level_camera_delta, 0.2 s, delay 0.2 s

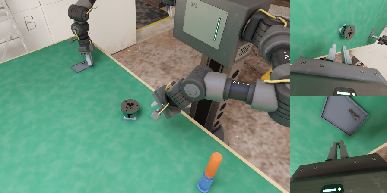R -326 773 1064, 10 98 -14, 9 13 99, 10. L 44 649 587, -35 82 45, -51 -57 65, 18. Base. Camera 827, 0 71 71, 100 0 0

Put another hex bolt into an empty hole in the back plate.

R567482414462438495490 L500500500 B500500500
